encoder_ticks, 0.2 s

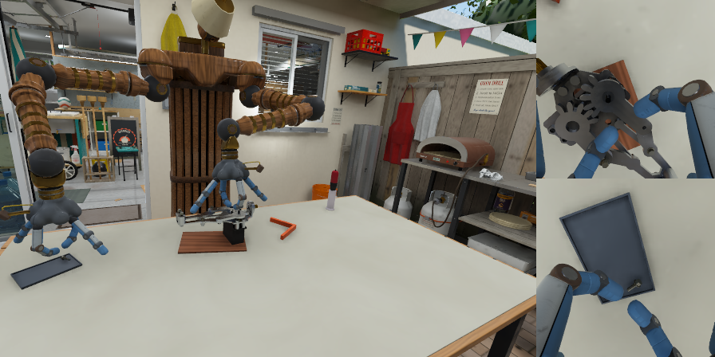R joints 63 95 -127 90 96 -53 -128, 638 -531 49, 0 0 -100, -88 47 0, 15, tips 0 -18 163, 146 0 157, 0 17 163, -146 0 157. L joints 24 87 -104 104 72 -78 -82, 666 9 160, 18 4 -98, 95 25 19, 34, tips 0 27 163, 144 0 160, 0 -27 163, -146 0 158. Torso joints 351. Base. Camera 1549 -221 540, -89 36 -27, 36 93 7
2766,3127,601,3076,3136,1448,591,15,0,-18,163,146,0,157,0,17,163,-146,0,157,2326,3036,869,3230,2871,1158,1109,34,0,27,163,144,0,160,0,-27,163,-146,0,158,351,0,0,2048

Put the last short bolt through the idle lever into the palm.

2768,3120,597,3080,3127,1452,585,16,0,-18,162,146,0,157,0,18,162,-146,0,157,2326,3036,869,3230,2871,1158,1109,35,0,26,162,146,0,158,0,-28,163,-146,0,158,351,0,0,2048
